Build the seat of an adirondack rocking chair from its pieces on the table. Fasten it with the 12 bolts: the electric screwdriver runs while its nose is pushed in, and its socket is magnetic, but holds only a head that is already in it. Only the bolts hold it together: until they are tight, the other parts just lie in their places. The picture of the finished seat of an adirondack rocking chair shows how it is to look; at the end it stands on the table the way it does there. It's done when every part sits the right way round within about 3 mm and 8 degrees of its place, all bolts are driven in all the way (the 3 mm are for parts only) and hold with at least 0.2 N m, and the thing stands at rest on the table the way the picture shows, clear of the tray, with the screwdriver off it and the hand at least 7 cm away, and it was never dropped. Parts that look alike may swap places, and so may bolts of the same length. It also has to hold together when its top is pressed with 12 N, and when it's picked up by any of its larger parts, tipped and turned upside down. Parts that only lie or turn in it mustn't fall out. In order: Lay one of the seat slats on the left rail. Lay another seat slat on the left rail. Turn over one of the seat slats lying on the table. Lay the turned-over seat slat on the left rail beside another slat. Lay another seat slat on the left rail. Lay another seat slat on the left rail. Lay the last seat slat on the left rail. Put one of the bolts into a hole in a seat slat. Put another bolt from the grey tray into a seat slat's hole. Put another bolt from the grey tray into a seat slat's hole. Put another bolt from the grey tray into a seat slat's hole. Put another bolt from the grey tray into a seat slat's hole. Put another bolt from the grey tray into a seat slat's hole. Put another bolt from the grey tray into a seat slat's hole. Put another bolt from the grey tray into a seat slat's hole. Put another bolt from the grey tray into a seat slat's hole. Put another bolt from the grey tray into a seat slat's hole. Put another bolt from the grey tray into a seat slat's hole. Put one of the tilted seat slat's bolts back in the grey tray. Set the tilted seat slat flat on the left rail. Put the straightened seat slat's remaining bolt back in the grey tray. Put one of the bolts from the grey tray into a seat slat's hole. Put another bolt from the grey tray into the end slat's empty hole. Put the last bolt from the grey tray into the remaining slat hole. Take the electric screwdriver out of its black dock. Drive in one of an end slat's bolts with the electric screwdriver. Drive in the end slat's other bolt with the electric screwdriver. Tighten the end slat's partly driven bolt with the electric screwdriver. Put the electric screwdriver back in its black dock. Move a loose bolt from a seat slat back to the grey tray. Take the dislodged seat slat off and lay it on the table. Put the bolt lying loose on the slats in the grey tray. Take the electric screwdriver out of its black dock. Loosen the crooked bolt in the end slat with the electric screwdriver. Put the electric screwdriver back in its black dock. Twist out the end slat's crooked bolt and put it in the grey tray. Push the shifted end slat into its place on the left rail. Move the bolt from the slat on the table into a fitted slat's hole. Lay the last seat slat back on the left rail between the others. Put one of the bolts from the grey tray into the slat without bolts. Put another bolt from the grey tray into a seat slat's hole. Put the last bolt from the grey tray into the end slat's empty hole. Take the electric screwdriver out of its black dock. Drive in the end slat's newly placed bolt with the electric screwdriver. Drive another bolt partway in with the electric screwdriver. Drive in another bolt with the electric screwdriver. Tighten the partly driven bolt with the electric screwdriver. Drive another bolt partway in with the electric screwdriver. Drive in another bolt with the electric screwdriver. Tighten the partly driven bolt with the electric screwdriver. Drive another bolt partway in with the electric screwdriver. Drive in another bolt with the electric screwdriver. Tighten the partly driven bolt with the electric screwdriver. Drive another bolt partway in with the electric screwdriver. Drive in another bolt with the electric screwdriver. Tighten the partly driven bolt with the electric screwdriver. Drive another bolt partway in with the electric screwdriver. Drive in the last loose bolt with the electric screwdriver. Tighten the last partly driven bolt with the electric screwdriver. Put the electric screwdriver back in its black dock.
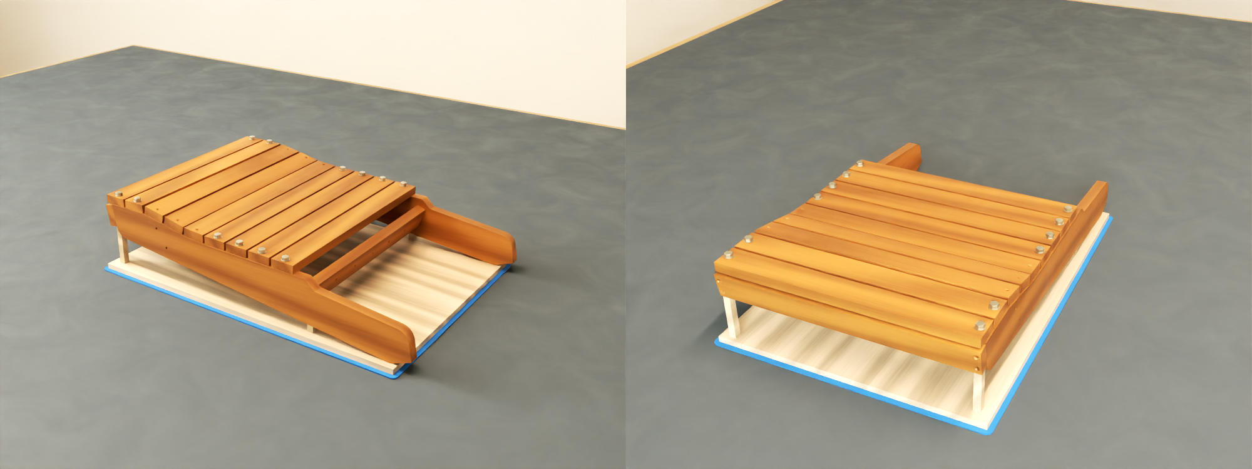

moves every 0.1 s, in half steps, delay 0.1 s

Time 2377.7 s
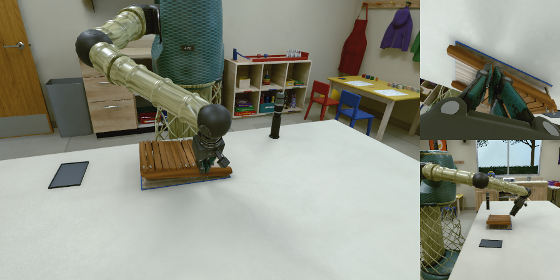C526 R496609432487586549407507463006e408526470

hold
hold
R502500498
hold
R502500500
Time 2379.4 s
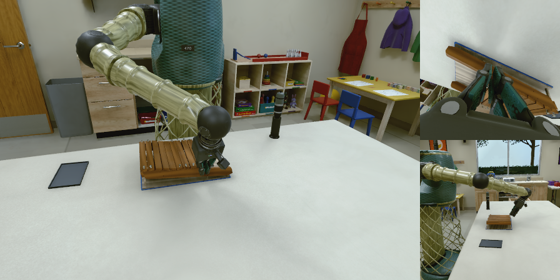C526 R496610432487586549407507463006e409527470

R500504500
hold
R500502500
hold
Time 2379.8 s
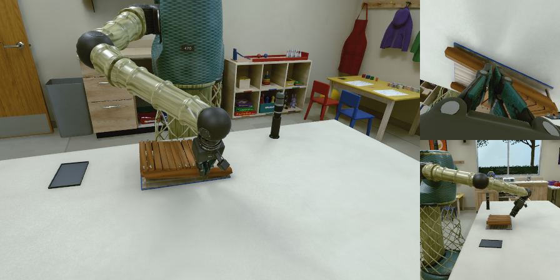C526 R496611432487586549407507463006e409527471

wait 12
R500498500
R500498500500498500514
R500498500500498500507
R500498500500500500500
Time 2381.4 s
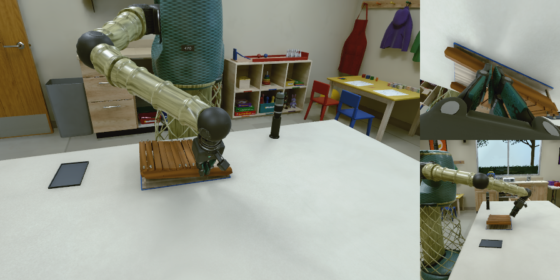C526 R496611432487586549408507463006e409527470

hold
hold
hold
hold
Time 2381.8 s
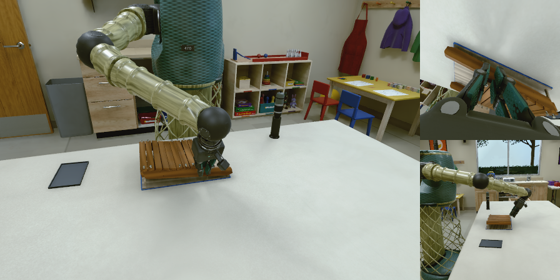C526 R495611432487586549408507462013e409527470

hold
hold
hold
hold
